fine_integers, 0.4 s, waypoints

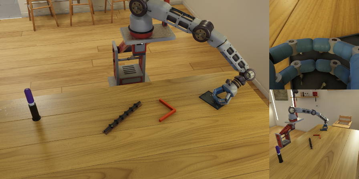R 743 344 25, 21 -82 -53, -97 -25 -1, 0, tips 18 -7 130, 18 5 130, -18 9 130, -18 -5 130. Base. Camera 1802 -410 1125, -74 17 -64, 22 98 1
74262,34368,2480,18298,-14304,10278,0,1843,-655,12956,1842,474,12971,-1842,895,12969,-1842,-516,12952,0,0,0

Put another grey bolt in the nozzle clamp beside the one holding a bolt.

74190,32191,3797,17523,-15289,10302,0,1843,391,12280,1842,-1094,11841,-1842,-655,11919,-1842,1024,11899,0,4,1
